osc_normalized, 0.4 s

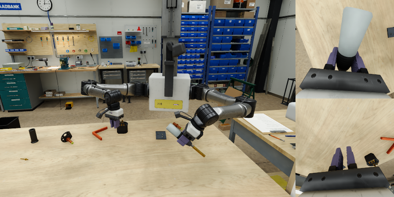R 452 -290 228, 0 0 -100, -34 -94 0, 14. L 574 92 244, -10 -57 -82, -98 18 0, 37. Base. Camera 1309 52 689, -94 -16 -32, -17 99 -1

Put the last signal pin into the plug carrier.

[0.000, 0.000, 0.000, 0.000, 0.000, 0.000, 0.70, 0.000, 0.000, 0.000, 0.000, 0.000, 0.000, 1.00, 0.360, 0.117, -0.036]
